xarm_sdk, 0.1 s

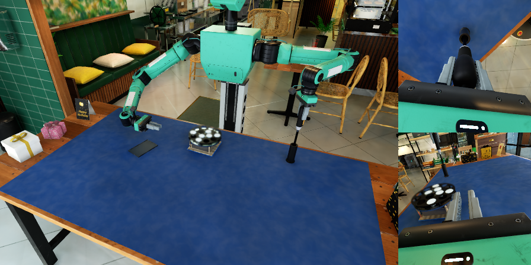R 598 -213 168, -2 100 -3, 100 2 0, 14. L 382 494 289, 1 -1 -100, -86 -51 0, 35. Base. Camera 1598 478 915, -76 -34 -55, -40 91 0
right.set_servo_cartesian([597.8, -213.4, 168.4, 175.9, -88.2, 95.0])
right.set_gripper_position(106)
left.set_servo_cartesian([382.3, 494.4, 289.1, -179.9, -0.5, -59.5])
left.set_gripper_position(267)
base.move(0.0, 0.0, 0.0)

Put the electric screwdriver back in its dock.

right.set_servo_cartesian([597.8, -213.2, 168.4, 175.6, -88.3, 95.3])
left.set_servo_cartesian([382.1, 494.7, 274.4, -179.9, -0.5, -59.5])
left.set_gripper_position(0)
